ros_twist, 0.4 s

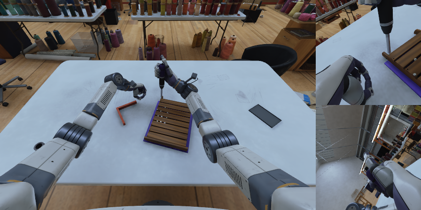R 693 29 259, -19 94 29, 97 13 22, 0, tips 65 97 77, 21 42 83, 5 41 79, -12 39 75, -29 45 71. L 692 93 54, -17 -30 -94, -87 50 0, 0, tips 18 -41 106, 20 -52 107, 7 -45 62, -10 -43 56, -22 -42 51. Base. Head 0 49. Camera 127 0 648, 65 0 -76, 0 -100 0

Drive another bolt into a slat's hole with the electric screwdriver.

right_twist: {linear: {x: 0.004, y: 0.001, z: 0.002}, angular: {x: 0.00, y: 0.00, z: 0.00}}
right_gripper: {position: 0.000}
right_thumb: {thumb_x: 0.000, thumb_y: 0.000, thumb_z: 0.000}
right_index: {index_x: 0.000, index_y: 0.000, index_z: 0.000}
right_middle: {middle_x: 0.000, middle_y: 0.000, middle_z: 0.000}
right_ring: {ring_x: 0.000, ring_y: 0.000, ring_z: 0.000}
right_little: {little_x: 0.000, little_y: 0.000, little_z: 0.000}
left_twist: {linear: {x: 0.000, y: 0.000, z: 0.000}, angular: {x: 0.00, y: 0.00, z: 0.00}}
left_gripper: {position: 0.000}
left_thumb: {thumb_x: 0.000, thumb_y: 0.000, thumb_z: 0.000}
left_index: {index_x: 0.000, index_y: 0.000, index_z: 0.000}
left_middle: {middle_x: 0.000, middle_y: 0.000, middle_z: 0.000}
left_ring: {ring_x: 0.000, ring_y: 0.000, ring_z: 0.000}
left_little: {little_x: 0.000, little_y: 0.000, little_z: 0.000}
cmd_vel: {linear: {x: 0.000, y: 0.000}, angular: {z: 0.000}}
head: {pan: 0.00, tilt: 0.00}
